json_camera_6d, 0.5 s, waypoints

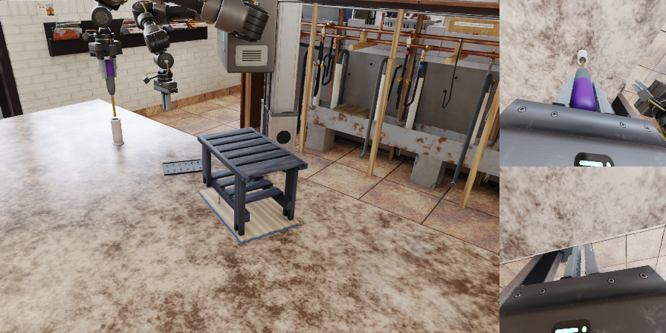R -371 -265 1681, -3 90 44, -74 -32 59, 9. L -541 -354 1447, -3 89 45, 58 -35 74, 33. Base. Camera 624, 3 -90 -44
{"right": {"position": [-0.371, -0.265, 1.681], "rotation": [-0.672, 0.310, -0.673, -0.740, -0.318, 0.593], "gripper": 0.009}, "left": {"position": [-0.541, -0.354, 1.447], "rotation": [-0.813, -0.284, 0.507, 0.581, -0.345, 0.737], "gripper": 0.033}, "base": [0.000, 0.000, 0.000]}

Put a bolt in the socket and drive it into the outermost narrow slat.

{"right": {"position": [-0.371, -0.265, 1.681], "rotation": [-0.672, 0.310, -0.673, -0.740, -0.318, 0.593], "gripper": 0.010}, "left": {"position": [-0.541, -0.371, 1.439], "rotation": [-0.818, -0.282, 0.502, 0.575, -0.348, 0.741], "gripper": 0.000}, "base": [0.000, 0.000, -0.001]}
